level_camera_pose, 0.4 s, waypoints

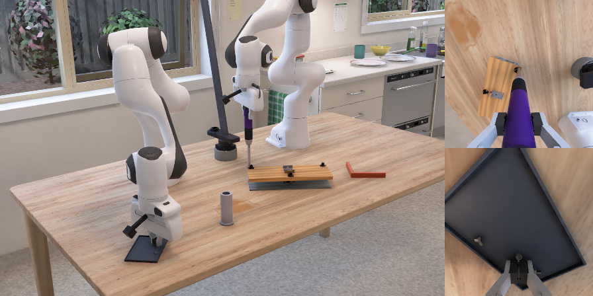R -216 753 1402, 0 100 0, -72 0 69, 2. L 85 501 1906, -1 100 0, -36 0 93, 30. Camera 768, -1 31 95, 100 2 0
R446688600500600500428500569002 L521625726499600500464500593030

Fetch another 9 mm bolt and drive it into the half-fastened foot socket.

R446683600500600500428500569000 L521626726499600500464500593000
